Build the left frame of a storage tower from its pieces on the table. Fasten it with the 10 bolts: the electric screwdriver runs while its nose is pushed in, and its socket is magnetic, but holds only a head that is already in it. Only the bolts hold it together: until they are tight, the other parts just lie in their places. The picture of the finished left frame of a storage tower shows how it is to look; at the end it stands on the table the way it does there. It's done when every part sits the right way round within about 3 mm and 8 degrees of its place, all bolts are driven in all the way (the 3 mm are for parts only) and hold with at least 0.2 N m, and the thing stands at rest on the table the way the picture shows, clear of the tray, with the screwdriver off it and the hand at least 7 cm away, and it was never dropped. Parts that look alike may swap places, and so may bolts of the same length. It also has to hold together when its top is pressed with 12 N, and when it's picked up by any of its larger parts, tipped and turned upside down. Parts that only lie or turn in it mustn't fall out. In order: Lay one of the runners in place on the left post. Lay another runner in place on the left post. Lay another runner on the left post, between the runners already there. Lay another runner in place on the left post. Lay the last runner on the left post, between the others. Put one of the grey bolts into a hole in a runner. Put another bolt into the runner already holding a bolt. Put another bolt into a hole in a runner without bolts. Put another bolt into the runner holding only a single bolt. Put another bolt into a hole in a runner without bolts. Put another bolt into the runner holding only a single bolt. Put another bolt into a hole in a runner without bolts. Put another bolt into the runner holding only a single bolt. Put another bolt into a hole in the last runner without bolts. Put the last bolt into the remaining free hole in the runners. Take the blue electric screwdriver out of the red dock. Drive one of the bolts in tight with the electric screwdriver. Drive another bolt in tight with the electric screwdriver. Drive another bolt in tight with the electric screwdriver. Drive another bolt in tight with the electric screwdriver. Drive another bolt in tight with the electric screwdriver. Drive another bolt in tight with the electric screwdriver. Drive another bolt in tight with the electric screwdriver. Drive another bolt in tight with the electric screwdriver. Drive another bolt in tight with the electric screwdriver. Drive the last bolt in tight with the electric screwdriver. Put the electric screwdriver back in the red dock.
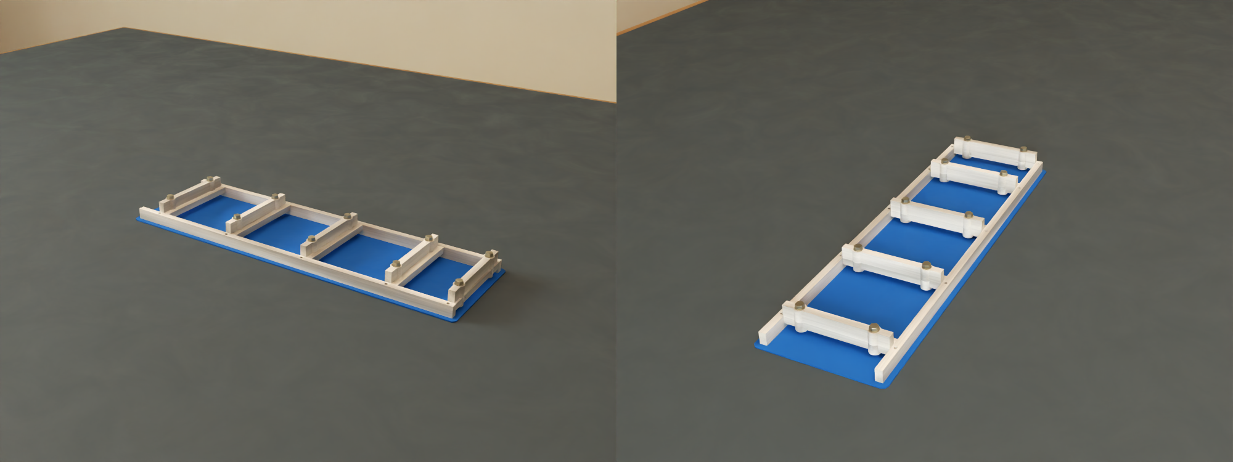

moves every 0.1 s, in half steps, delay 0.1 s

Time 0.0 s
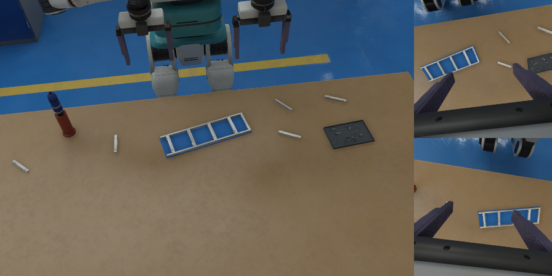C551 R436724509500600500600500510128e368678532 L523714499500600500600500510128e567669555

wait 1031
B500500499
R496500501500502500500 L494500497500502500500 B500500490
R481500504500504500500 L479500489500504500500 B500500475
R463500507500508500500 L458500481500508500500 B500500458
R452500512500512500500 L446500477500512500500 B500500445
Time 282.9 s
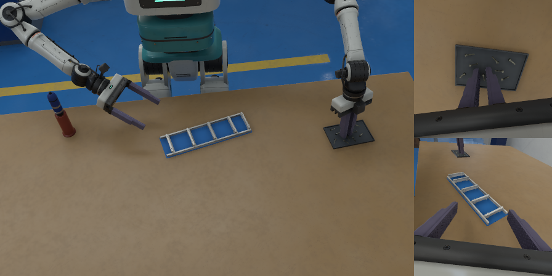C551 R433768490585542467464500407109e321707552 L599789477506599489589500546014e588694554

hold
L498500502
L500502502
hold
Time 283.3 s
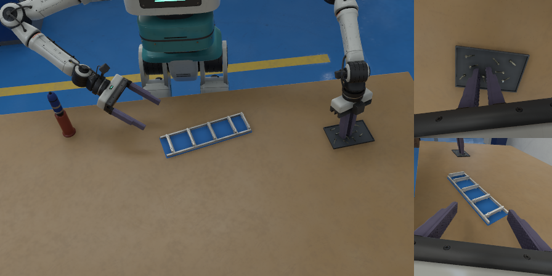C551 R433768490585542468464500407109e321708552 L599789477506599489589500546014e588694553

L500502500
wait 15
L500502500500500500486
hold
hold
hold
hold
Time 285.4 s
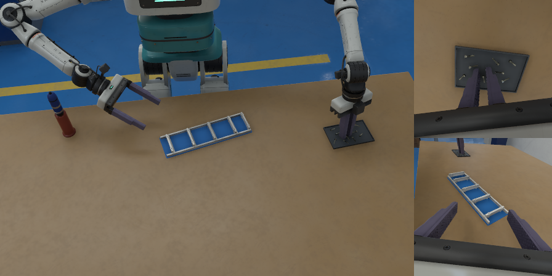C551 R433768490585542468464500407109e321708552 L599789477506599489589500546013e588694553

hold
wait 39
L500498502
L500488502
L498478500
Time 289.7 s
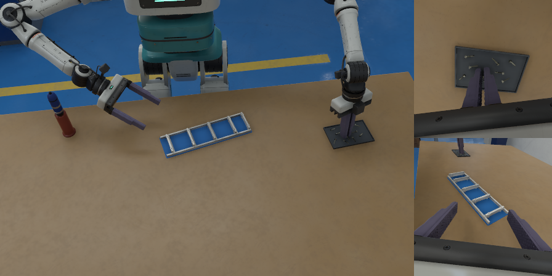C551 R433768490585542468464500407109e321708552 L599789477506599489589500546006e588694554

L496470500500500502500
L486470498501498504500
L462480499503494508500
L437488500502492514500
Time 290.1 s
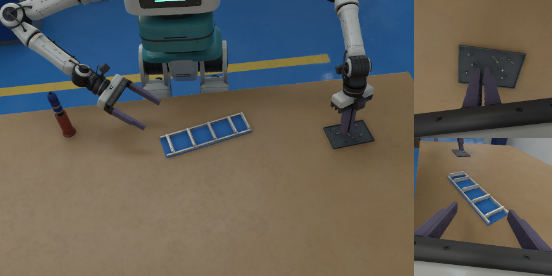C551 R433768490585542468464500407109e321708552 L598784477504599489589501546006e588693555

L419490504503488523500
L404492506507486527500
L399494503509486527500
L397494501509486527500
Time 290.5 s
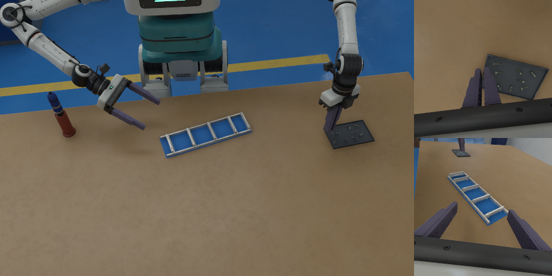C551 R433768490585542468464500407109e321708552 L578781478488599493582514555006e588693554

L399494499509484527500
L399494499511484528500e493496477
L398492497511484528500
L396492497511486528500
